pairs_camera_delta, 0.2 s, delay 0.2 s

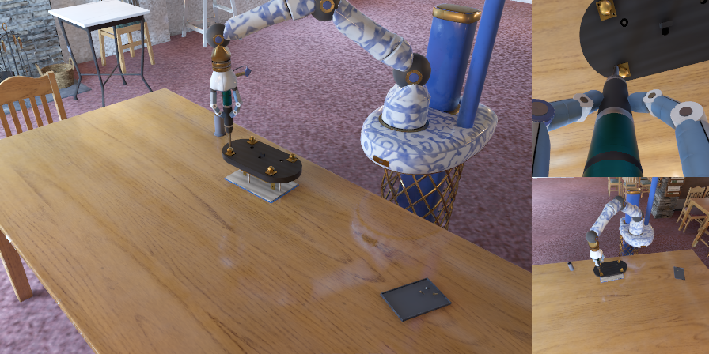R -126 -210 1585, 6 83 55, 6 55 -83, 22, tips 0 -26 145, 16 7 145, -12 6 145. Base. Camera 933, 0 -84 -54

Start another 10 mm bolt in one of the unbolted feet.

position x=+2 y=+2 z=+1 rotation rx=-0.1 ry=+0.0 rz=+0.0 grip=-15 thumb thumb_x=-1 thumb_y=+33 thumb_z=-19 index index_x=-26 index_y=-21 index_z=-22 middle middle_x=+25 middle_y=-24 middle_z=-24
